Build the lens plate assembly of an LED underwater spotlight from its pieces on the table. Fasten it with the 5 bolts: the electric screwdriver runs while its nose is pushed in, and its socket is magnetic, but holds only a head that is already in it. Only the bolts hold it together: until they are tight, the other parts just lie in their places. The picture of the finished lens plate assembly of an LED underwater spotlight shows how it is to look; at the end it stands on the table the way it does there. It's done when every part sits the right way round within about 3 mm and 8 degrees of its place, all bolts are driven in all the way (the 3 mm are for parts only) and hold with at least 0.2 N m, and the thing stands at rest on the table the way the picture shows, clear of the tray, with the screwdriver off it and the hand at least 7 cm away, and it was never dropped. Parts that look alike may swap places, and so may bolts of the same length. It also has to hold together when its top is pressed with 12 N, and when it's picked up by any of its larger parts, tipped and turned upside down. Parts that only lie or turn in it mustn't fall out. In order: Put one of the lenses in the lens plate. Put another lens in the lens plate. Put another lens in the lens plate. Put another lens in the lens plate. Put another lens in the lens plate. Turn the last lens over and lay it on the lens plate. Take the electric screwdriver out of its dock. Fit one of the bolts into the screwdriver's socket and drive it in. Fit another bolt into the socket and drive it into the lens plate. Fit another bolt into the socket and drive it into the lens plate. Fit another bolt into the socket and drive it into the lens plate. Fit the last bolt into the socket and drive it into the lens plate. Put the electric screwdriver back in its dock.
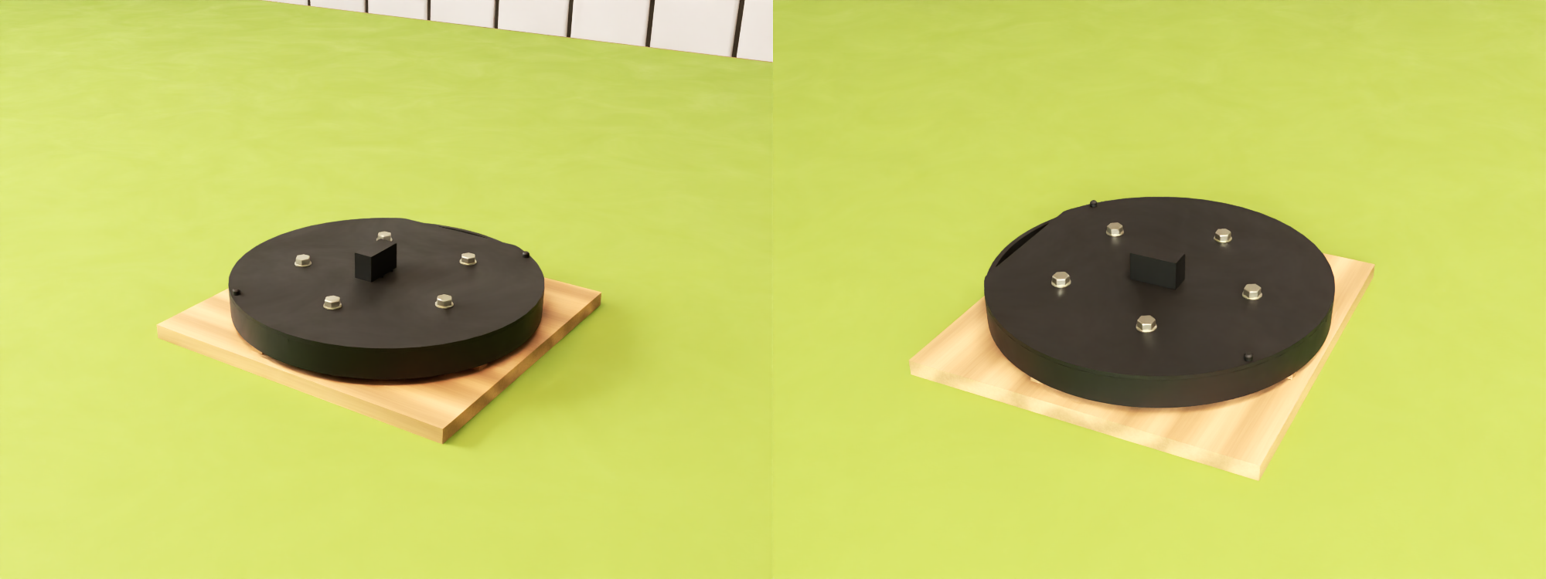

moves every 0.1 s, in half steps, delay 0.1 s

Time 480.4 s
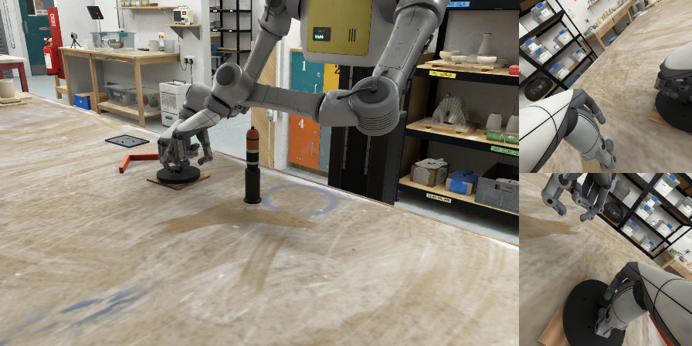C521 R439608538495600496437494423007t517534622i518568624m507547580r489543571e480574644 L456590498500600500592500539018t516474622i517425623m507453580r489457572e564548479

R507470503
R514468504
R517470505
R519472506
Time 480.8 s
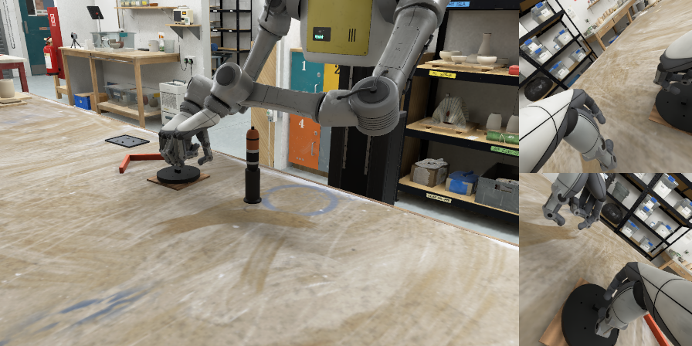C521 R440602538495600496437494423007t517534622i518568624m507547580r489543571e479574644 L456590498500600500592500539018t516474622i517425623m507453580r489457572e564548479

R517476505
R516482504
R512486503
R510490502
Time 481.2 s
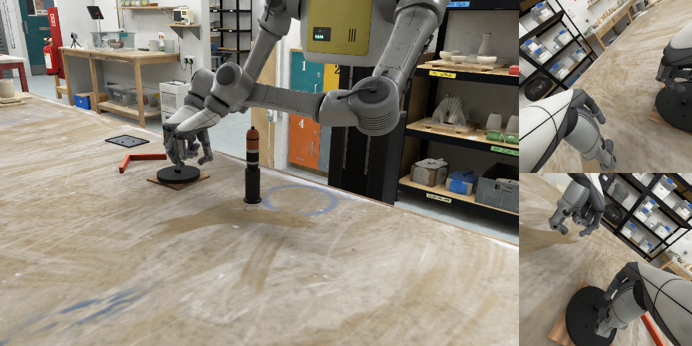C521 R443598539495600496437494423007t517534622i518568624m507547580r489543571e480574644 L456590498500600500592500539018t516474622i517425623m507453580r489457572e564548479

R508492501
hold
hold
hold
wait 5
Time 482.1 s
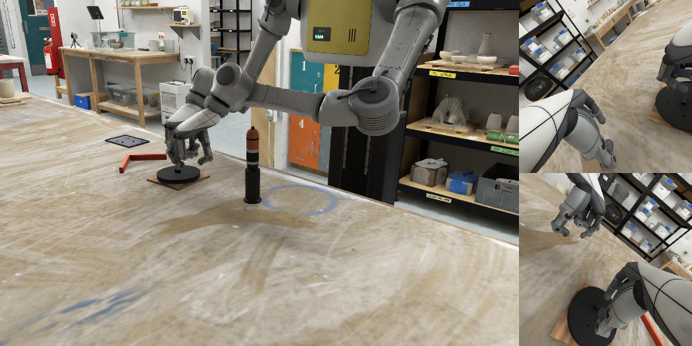C521 R444597540496600496437494423007t517534622i518568624m507547580r489543571e480574644 L456590498500600500592500539018t516474622i517425623m507453580r489457572e564548479

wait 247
B498495500
B493484500
B486470501
B481457501
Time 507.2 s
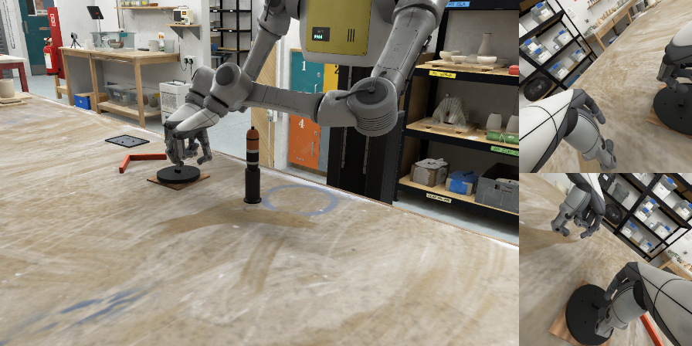C521 R442597544495600497437494423007t517534622i518568624m507547580r489543571e477574650 L454591503500600501592500539018t516474622i517425623m507453580r489457572e562548486

B477449501
B476447501
B477449502
B480456502
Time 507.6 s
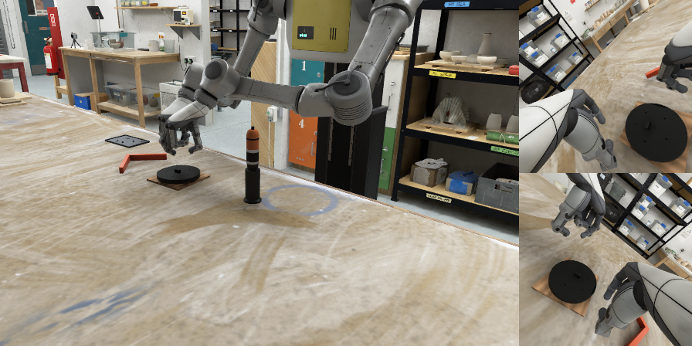C521 R432597567496600496437494422007t517534622i518568624m507547580r489543571e468574671 L444590526500600500592500540018t516474622i517425623m507453580r489457572e553548507

B485467501
B492481500
hold
hold
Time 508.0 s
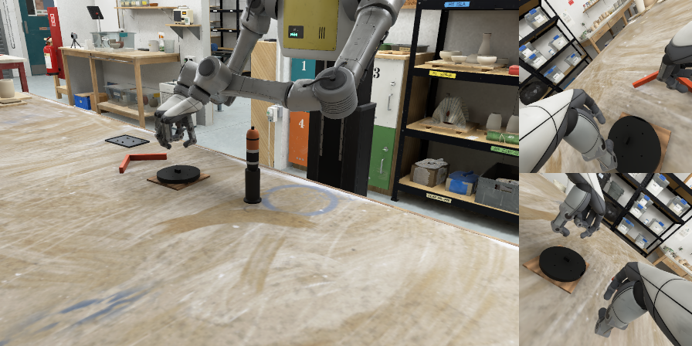C521 R428597576496600496437494422007t517534622i518568624m507547580r489543571e463574680 L440590535500600500592500540018t516474622i517425623m507453580r489457572e549548516

hold
hold
hold
hold
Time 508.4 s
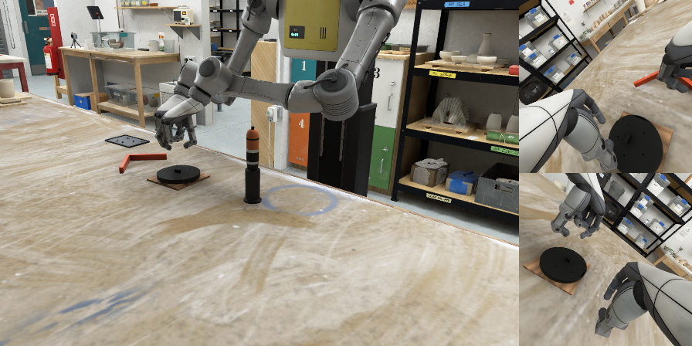C521 R428597576496600496437494422007t517534622i518568624m507547580r489543571e463574680 L441590534500600500592500540018t516474622i517425623m507453580r489457572e549548516

hold
hold
hold
hold
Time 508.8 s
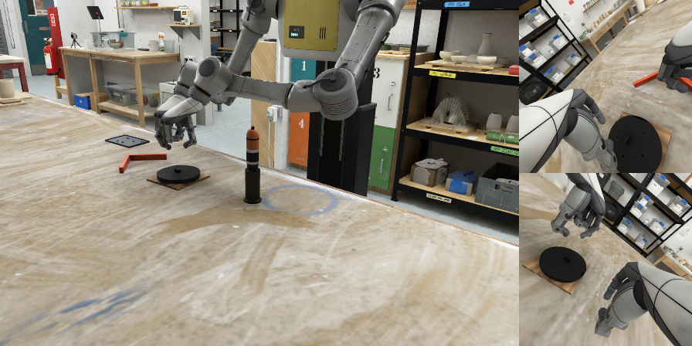C521 R428597575496600496437494422007t517534622i518568624m507547580r489543571e463574680 L441590534500600500592500540018t516474622i517425623m507453580r489457572e549548516

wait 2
Lt499503504i500495505m500500506r500500501
Lt497514510i502482511m499494525r500502515
Lt495527511i504471511m498469547r499487543
Lt494530507i504471505m499444546r499455557
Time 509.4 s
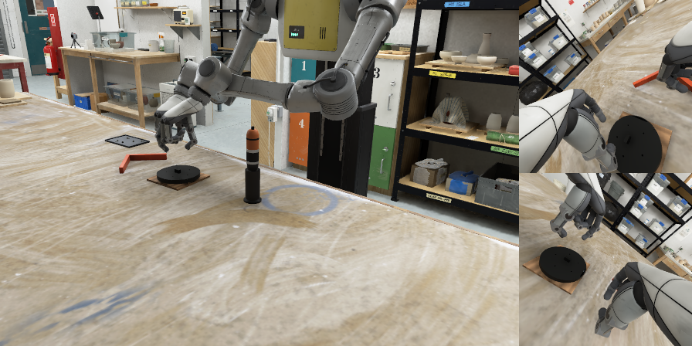C521 R428597575496600496437494422007t517534622i518568624m507547580r489543571e463574680 L441590534500600500592500540045t513487632i519406635m505447608r489459591e549548516

Li506483500m500448527r499429541
Li504493499m502464508r501449516
Lt499504499i503498500m501483501
Lm501492500r501491498
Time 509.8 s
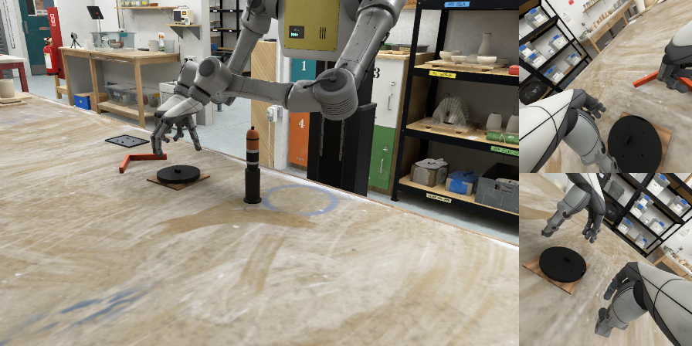C521 R428597575496600496437494422007t517534622i518568624m507547580r489543571e463574680 L441590534500600500592500540103t509508634i524387635m506390636r489394632e549548516

Lr500493499
Lt500501500
hold
hold
hold
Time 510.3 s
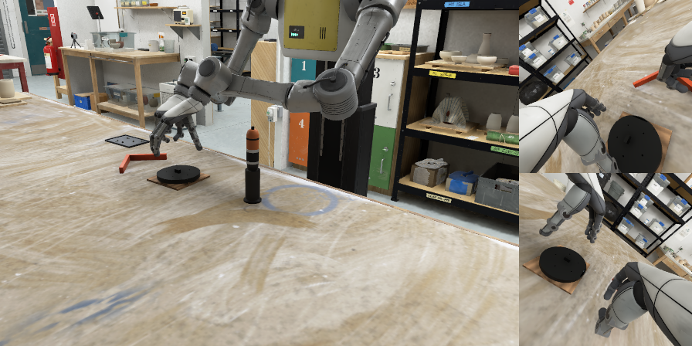C521 R428597575496600496437494422007t517534622i518568624m507547580r489543571e463574680 L441590534500600500592500540103t509510633i525388635m506387635r489387631e549548516

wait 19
R502494501t501504500i500497500 L504498500
R502486501t500503499i500498499 L507498499497502503500
R499478502t501510497i502490496m500500498r500500498 L510500496491506505500
R495468507t502518493i503482491m500500496r500500497 L518502492489508506500
R482464516500504500500t502520492i504481490r500500497 L524504489485510509500
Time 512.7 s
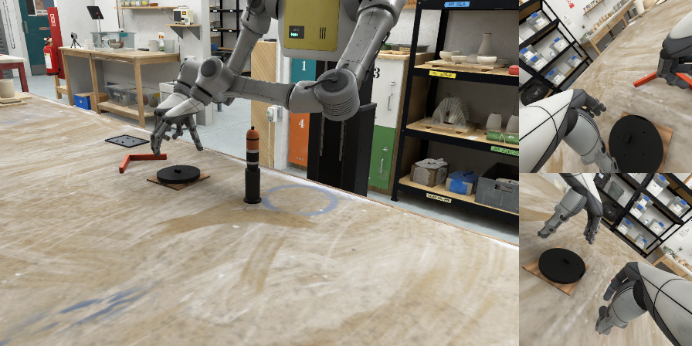C521 R428594576496600496437494422000t518541621i520561621m507547579r489543570e462573680 L442590533498600496593504537103t509510633i525388635m506387635r489387631e551549515

R463470532503506499500t501513495i502488495m500500497r500500497 L530506486481512509500
R447478545503508499500t499493503i499506504m500500502r500500503 L535506484476514511500
R436482554503510499500m500499504 L540508482472516510500
R432482558501510498500i499506503 L545508480469516511500
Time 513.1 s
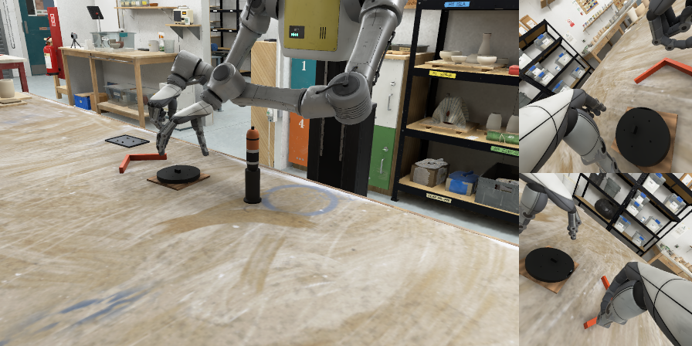C521 R419589583496600497434495425000t519543621i520558621m507547577r489543569e457569685 L448592530490598482595515527103t509510633i525388635m506387635r489387631e561551512

R430478559501510498500m500500502 L549506481468514510500e553502481
R431478556503510499500m500501501 L551502482466514508500
R432480554503510499500 L552500485467512506500
R438482550503510499500 L551498487466512503500
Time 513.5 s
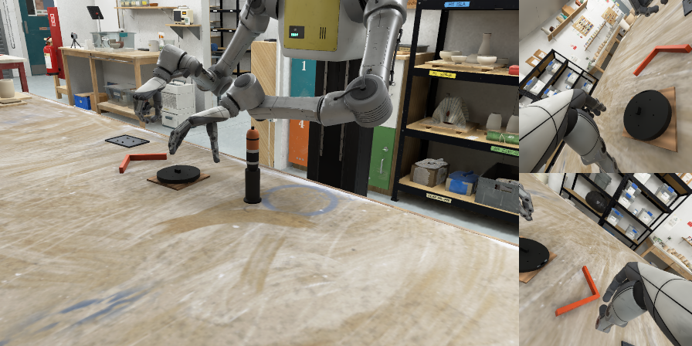C521 R404585595498600498429497430000t518539622i519563623m507547580r489543571e452563693 L457592525480590460596526512103t509510633i525388635m506387635r489387631e572551509

R444484546503508499500 L553496487464510502500
R450486542503508499500 L555492488464510502500
R456488538 L556490491465508501500
R462488534502506501500 L554488495466508499500
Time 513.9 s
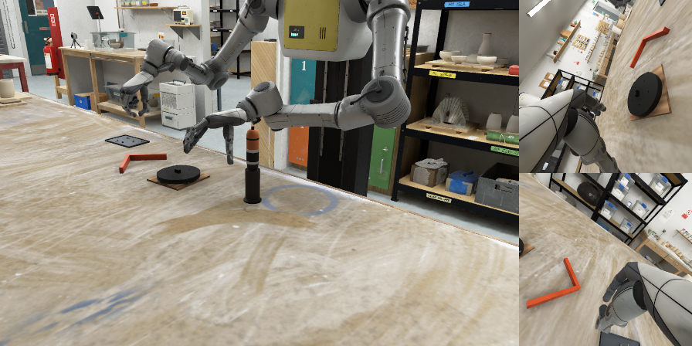C521 R392582605499600500424499434000t518539622i519563623m507547580r489543571e449558697 L467590522474577441595530497103t509510633i525388635m506387635r489387631e582551507

R468490530502506501500 L554490495464508498500e529488488
R472490525500506500500 L554488496465506496500
R478492521500504500500 L553486498465506496500
R484494517 L555484503464506493500
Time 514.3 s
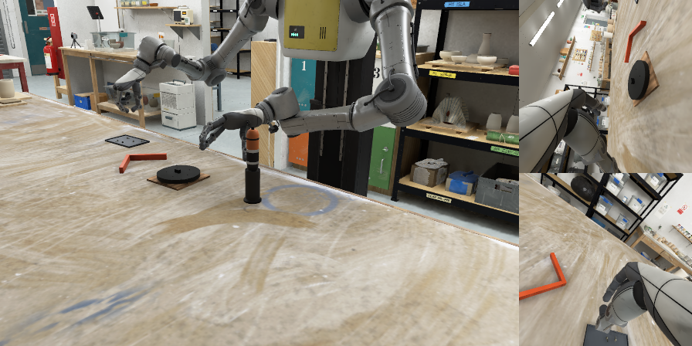C521 R385581610500600500422500437000t518539622i519563623m507547580r489543571e447556700 L478587521472560425595526485103t509510633i525388635m506387635r489387631e588549505

R488494512502502501500 L554482505464504493500
R492494508 L552482506464504493500
R498496504 L551484508466504492500e515492495
L547484511467504491500
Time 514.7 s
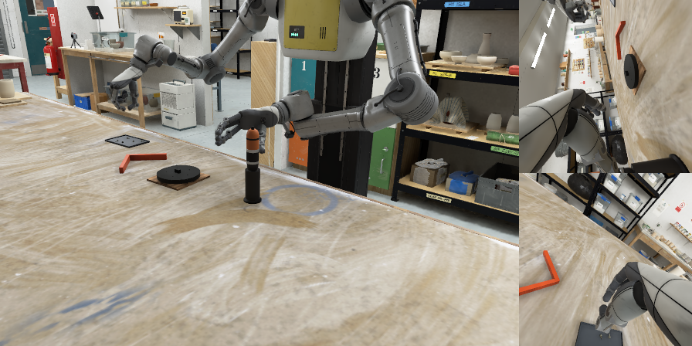C521 R382580613500600501421500438000t518539622i519563623m507547580r489543571e446555700 L489583522471540413596516475103t509510633i525388635m506387635r489387631e594548504

L543482511471502492500
L538484512473502493500
L535484510476502494500
L531486509479502493500
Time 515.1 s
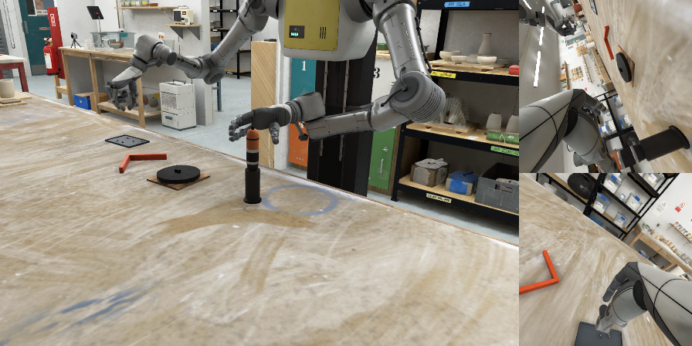C521 R382580613500600501421500438000t518539622i519563623m507547580r489543571e447555700 L497579524470523407595506470103t509510633i525388635m506387635r489387631e596548504

L527488509481500494500
L520490508484500496500e499498497
L517490507486500496500
L514490504491502496500
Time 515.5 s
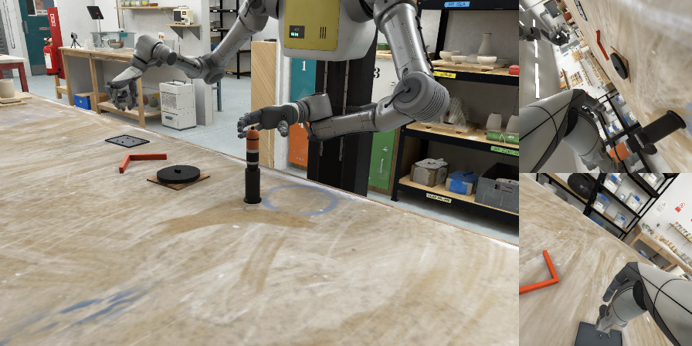C521 R382580613500600501421500438000t518539622i519563623m507547580r489543571e447555700 L502577526470512405595498469103t509510633i525388635m506387635r489387631e597547504

L514494504493500497500
L510494502
L506498502498500499500
L502498501
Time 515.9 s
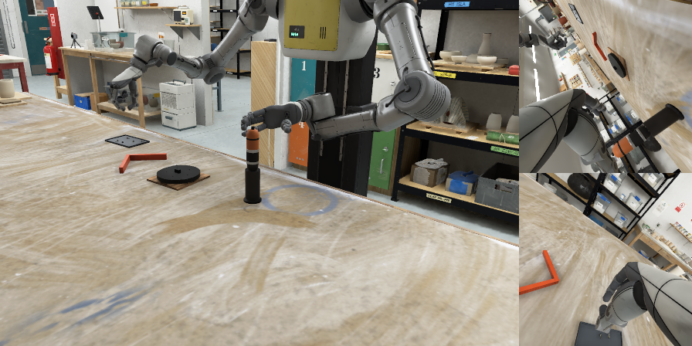C521 R382580613500600501421500438000t518539622i519563623m507547580r489543571e447555700 L504575526470509405595495469103t509510633i525388635m506387635r489387631e598547504

hold
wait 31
L503500499
L502502494
L498506488
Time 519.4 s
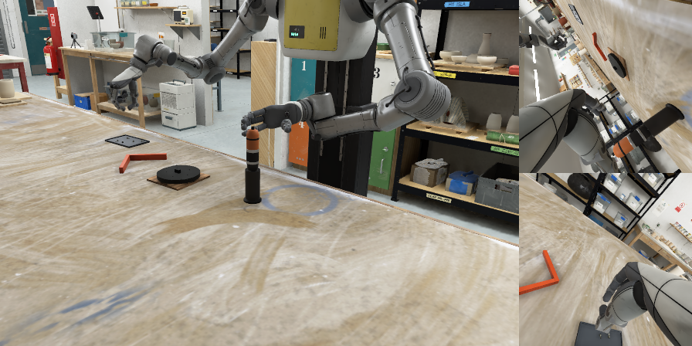C521 R382580613500600501421500438000t518539622i519563623m507547580r489543571e447555700 L504575526469509405595495469103t509510633i525388635m506387635r489387631e598547503

L497510481
L496516474
L494522467
L491526459e497484486
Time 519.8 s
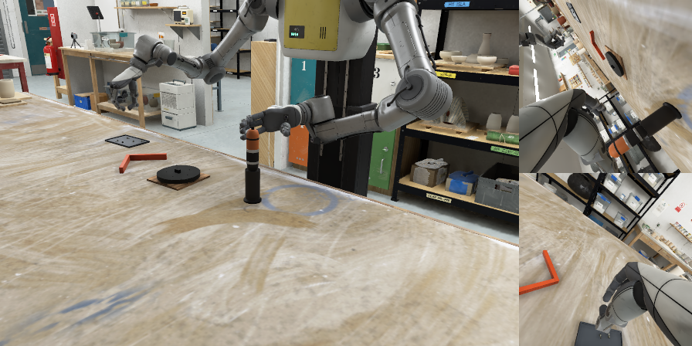C521 R382580613500600501421500438000t518539622i519563623m507547580r489543571e447555700 L503578522470508405595495469103t509510633i525388635m506387635r489387631e599545502

L490528452
L486526444
L487518438
L487512438e497470481
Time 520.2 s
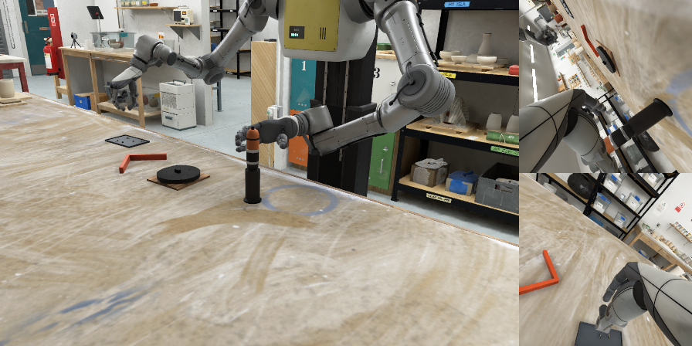C521 R382580613500600501421500438000t518539622i519563623m507547580r489543571e446555700 L500584511470508405595495469103t509510633i525388635m506387635r489387631e599541499

L485506442
L484500446
L487498453
L487498460
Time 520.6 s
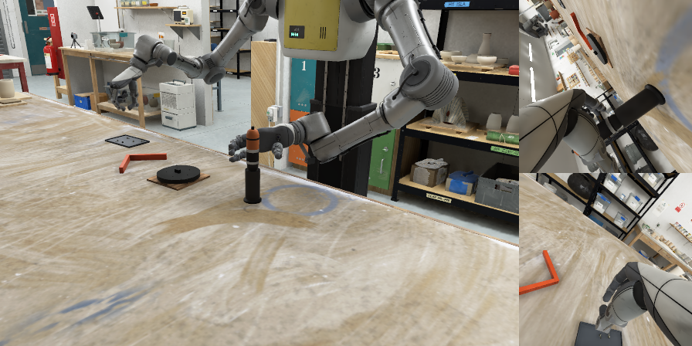C521 R382580613500600501421500438000t518539622i519563623m507547580r489543571e447555700 L496585499470508405595495469103t509510633i525388635m506387635r489387631e598536496

L489498463
L491498466e491482490
L491498470
L492498473
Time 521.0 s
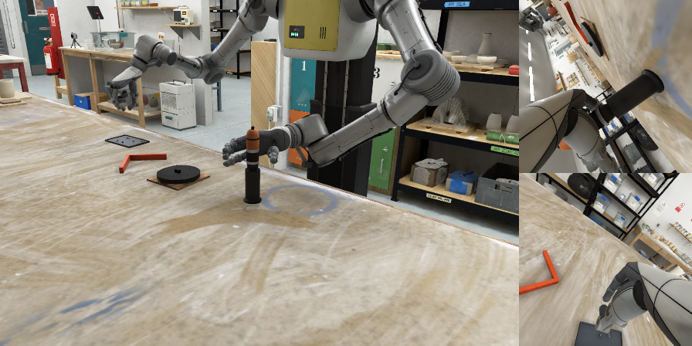C521 R382580613500600501421500438000t518539622i519563623m507547580r489543571e447555701 L493585491469508405595495469103t509510633i525388635m506387635r489387631e597533494

L496500479
L498498484
L498498488
L499498493
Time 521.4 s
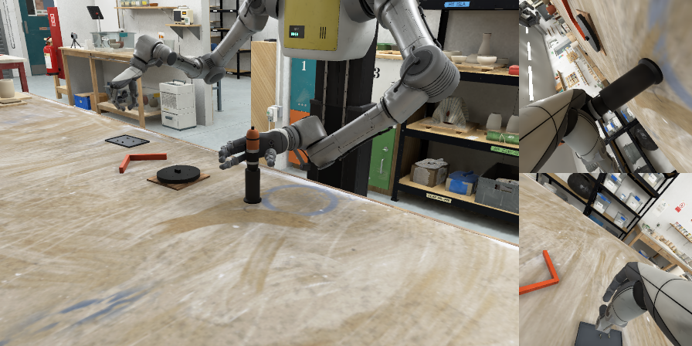C521 R382580613500600501421500438000t518539622i519563623m507547580r489543571e447555701 L492586487470508405595495469103t509510633i525388635m506387635r489387631e597532494

hold
L503500499
hold
hold
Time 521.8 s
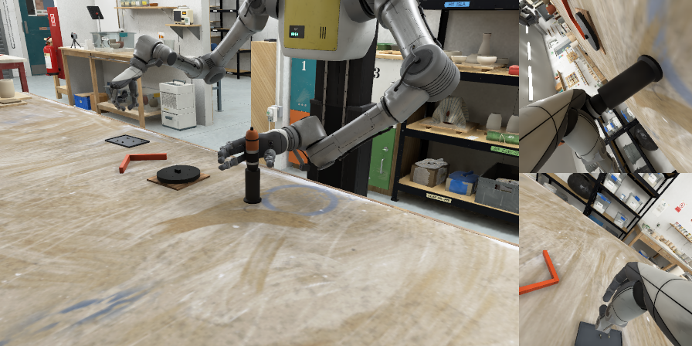C521 R382580613500600501421500438000t518539622i519563623m507547580r489543571e447555701 L492586486469509405595495469103t509510633i525388635m506387635r489387631e597532494

hold
Lt500498501i500506502m500501500
Lt503481504i499537501m500517499r500508501
Lt508451500i497565478m499554481r499537497
Lt511438489i497561444m499566453r500571464
Lt512441476i495526437m500547442r501561437
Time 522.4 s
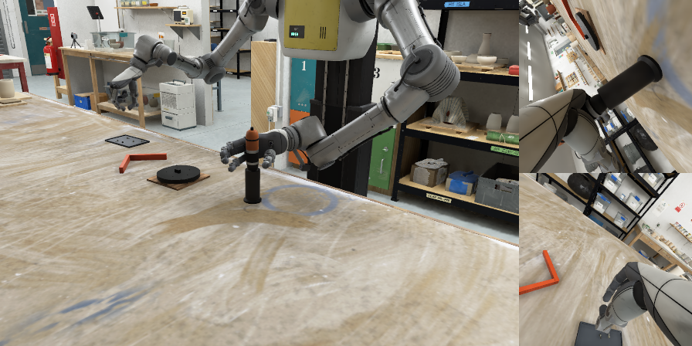C521 R382580613500600501421500438000t518539622i519563623m507547580r489543571e447555701 L492586486470509405595495469025t514477637i527444625m506427626r488413631e597532494

Lt506470482i500500458m500515457r502530440
Lt504482485i501495482m500501479r501503469
Lt502491491i501497489m500499491
Lt502491491i502495491m500499491r500498492
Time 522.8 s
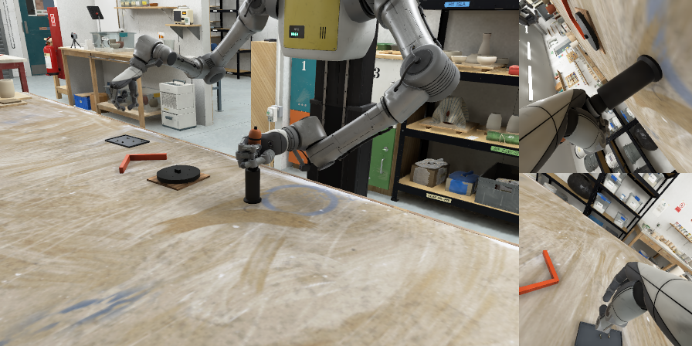C521 R382580613500600501421500438000t518539622i519563623m507547580r489543571e447555701 L492586486470509405595495469000t522437616i521457577m505458577r490462572e597532494

Lt502493495i502495490m501498491r500497491
L502494501i502495489m500497491r500497491
L500488500i501494489m500496491r500496490
L501478498i501494488m500496490
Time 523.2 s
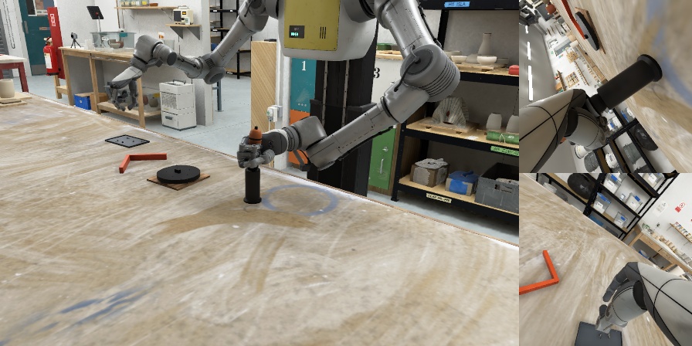C521 R382580613500600501421500438000t518539622i519563623m507547580r489543571e447555701 L492585486470509405595495469000t523435614i522458576m506459575r490463571e597532494

L501470498i501493487m500495489r499495489
L501460498i501492487r499494489e501476487
L503450499i501492487m500494489r499493488
L503448497i501492487m500494489
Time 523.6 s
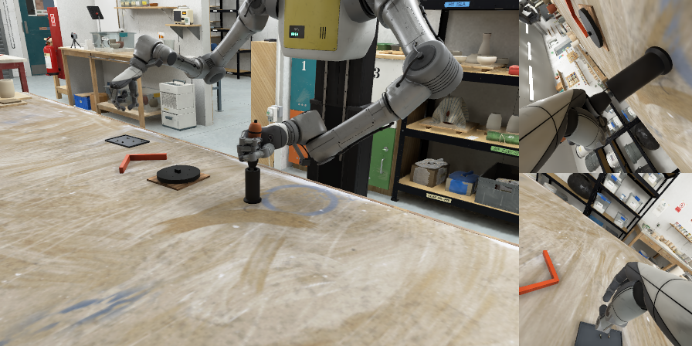C521 R382580613500600501421500438000t518539622i519563623m507547580r489543571e447555701 L491579485469508405595495469000t523435614i522458575m506460574r490463569e598527491

L502448501m500493489r499492488
L502452501i501492486m500492488
L501456503e500476489
L502460501i501493486
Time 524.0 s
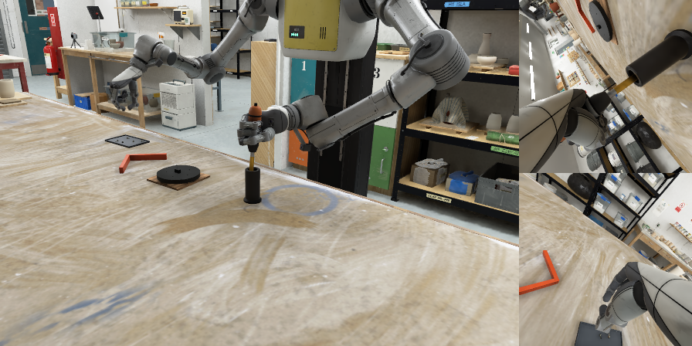C521 R382580613500600501421500438000t518539622i519563623m507547580r489543571e446555701 L492569485469508405595495469000t523435615i522459574m506460573r490463568e600522489

L502464501r500492488
L502468501
L500472500
L499478502i501492486
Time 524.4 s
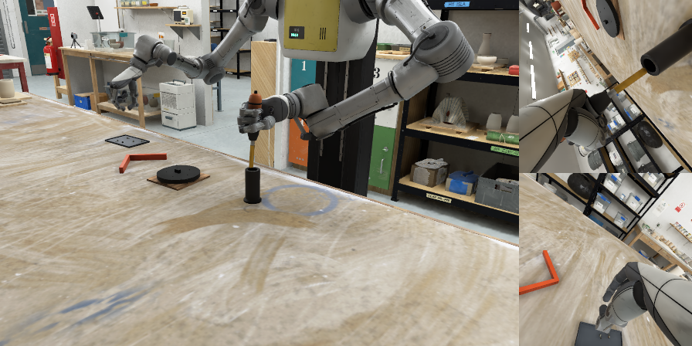C521 R382580613500600501421500438000t518539622i519563623m507547580r489543571e446555701 L491562485469508405595495469000t523436615i522459574m506460573r490464568e601519488

L501484503
L501488503
hold
hold
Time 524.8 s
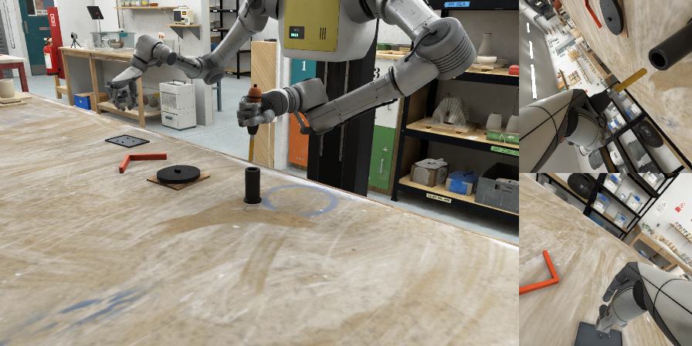C521 R382580613500600501421500438000t518539622i519563623m507547580r489543571e446555701 L491559485469508405595494469000t523436615i522459573m506460573r490464568e601518488

Li500492486
hold
hold
hold
Lr499492488
hold
hold
Lm500491490
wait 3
Li501492485
hold
Lr499492489
hold
hold
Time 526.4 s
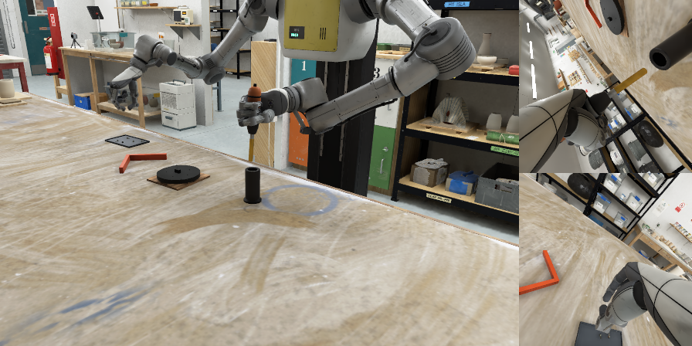C521 R382580613500600501421500438000t518539622i519563623m507547580r489543571e446555701 L491559485469508405595495469000t522436615i522459573m506460573r490464568e601518488

Lr500492489
hold
hold
hold
hold
hold
hold
hold
hold
hold
hold
Li501492486r499491490
hold
hold
hold
hold
hold
hold
hold
hold
Lr500492489
hold
Lm500491491
hold
hold
hold
Lm500491490
hold
hold
Lr499492489
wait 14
Lm500491489
hold
hold
hold
hold
hold
hold
hold
Lr500492488
hold
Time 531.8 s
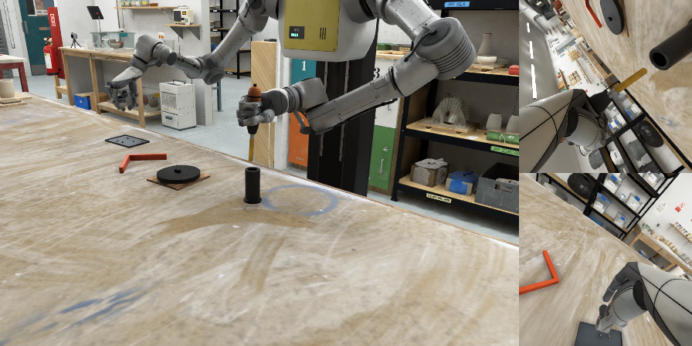C521 R382580613500600501421500438000t518539622i519563623m507547580r489543571e446555701 L491559485469508405595495469000t522436615i522459573m506460573r490464568e601518488

hold
hold
Lm500491490
hold
hold
Li500492486r499492489
hold
hold
hold
hold
hold
Li501492486
hold
hold
hold
hold
Lr500491490
hold
hold
hold
hold
hold
hold
hold
Lr499492489
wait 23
Lm500491491
hold
hold
hold
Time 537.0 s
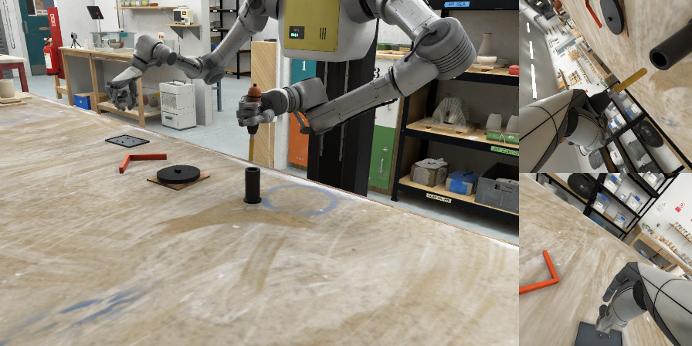C521 R382580613500600501421500438000t518539622i519563623m507547580r489543571e446555701 L491559485469508405595495469000t522436615i522459573m506460573r490464568e601518488

Lm500491490
hold
hold
hold
hold
Lr500492488
hold
hold
Li501492486
hold
hold
hold
hold
Lr499492489
hold
hold
hold
hold
hold
hold
hold
hold
Lm500491489
hold
hold
hold
hold
hold
Lm500491490
hold
Lr500491490
hold
hold
hold
hold
hold
hold
Lr499492489
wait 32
Li500492486
hold
hold
Lm500491491
hold
Li501492486
hold
R501498503 L499496502m500491490
R500500504500496500500 L493492506
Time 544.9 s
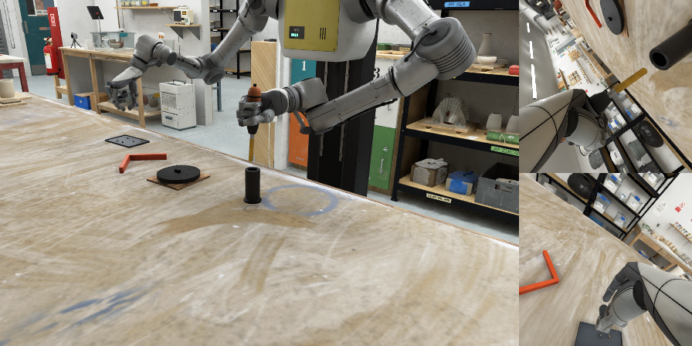C521 R382580613500600501421500438000t518539622i519563623m507547580r489543571e446555701 L491559485469508405595495469000t522436615i521459573m506460573r490464568e601518488

R497502507500490500500 L484488513e477498497
R495504511498486499500 L473482519503500499500
R494504515498480499500 L459474526
R492506518500474500500 L447468534
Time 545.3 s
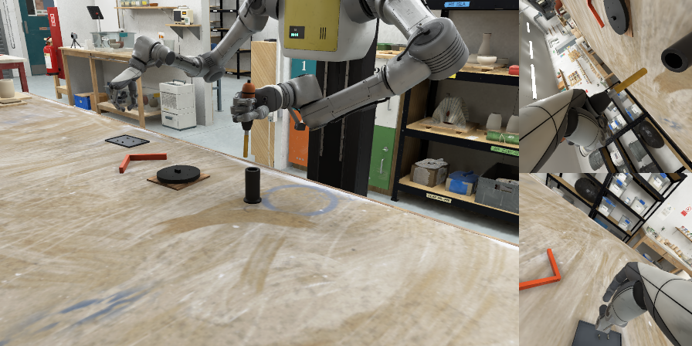C521 R381581615500600501428500431000t518539622i519563623m507547580r489543571e446552704 L485556489469509405595494469000t522436615i521459573m506460573r490464568e594519487

R492508520500470500500 L440464540501502498500e430504501
R490510524500468500500 L434462544
R487510525498466499500 L429462544e417498506
R488510523497464501500 L428464543503500499500
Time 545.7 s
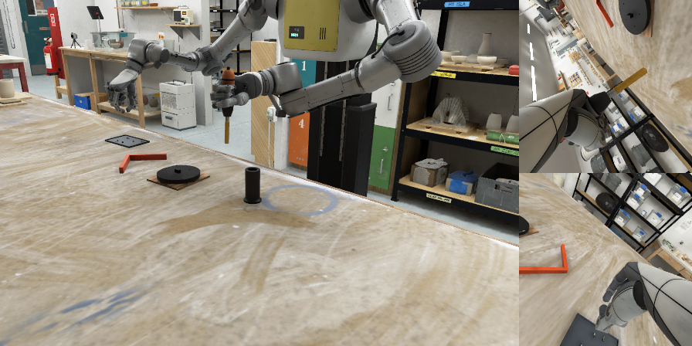C521 R378584619500600501446501416000t518539622i519563623m507547580r489543571e444545710 L471549497469509405595494468000t522436615i521459573m506460573r490464568e579520488

R488510523497464501500 L429462544503502497500
R487510525500464500500 L431462547e416494515
R487508525500464500500 L431458545
R490508524500464500500 L434460544
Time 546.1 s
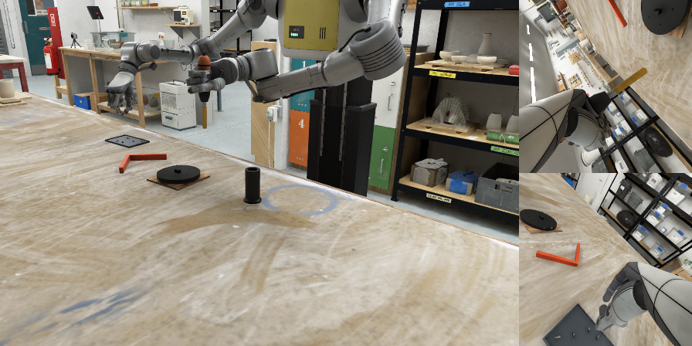C521 R375587624499600501470500405000t518539622i519563623m507547580r489543571e440538713 L455542506468510406594492468000t522436615i522459573m506460573r490464568e561519492

R490510524498464499500 L440462540503502499500e428484522
R489514526500464500500 L446466536
R487518525500464500500 L449468533501502498500
R487520525500464500500 L455472531
